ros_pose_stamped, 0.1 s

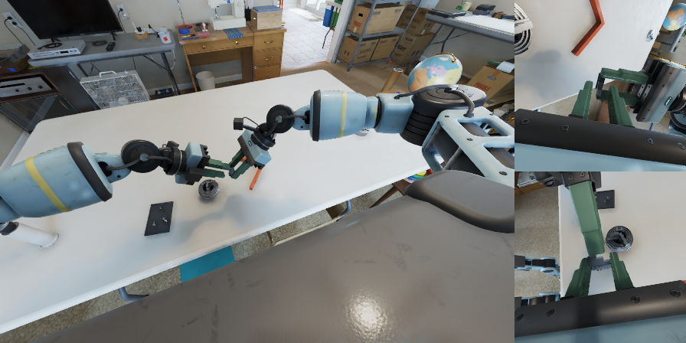R 493 -66 161, -2 71 -71, 100 3 0, 30. L 493 -36 173, 1 -78 -62, 2 -62 78, 24. Base. Head -20 53. Camera 166 -25 581, 56 -21 -80, -34 -94 0
right_pose: {position: {x: 0.4927, y: -0.0662, z: 0.1605}, orientation: {x: -0.644, y: -0.662, z: -0.266, w: 0.275}}
right_gripper: {position: 0.0302}
left_pose: {position: {x: 0.4927, y: -0.0359, z: 0.1726}, orientation: {x: 0.901, y: 0.010, z: -0.001, w: 0.434}}
left_gripper: {position: 0.0241}
base: {forward: 0.0000, left: 0.0000, turn_left: 0.000}
head: {pan: -0.349, tilt: 0.926}

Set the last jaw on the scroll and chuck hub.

right_pose: {position: {x: 0.4927, y: -0.0662, z: 0.1606}, orientation: {x: -0.644, y: -0.662, z: -0.266, w: 0.275}}
right_gripper: {position: 0.0000}
left_pose: {position: {x: 0.4921, y: -0.0464, z: 0.1656}, orientation: {x: 0.902, y: 0.011, z: -0.005, w: 0.431}}
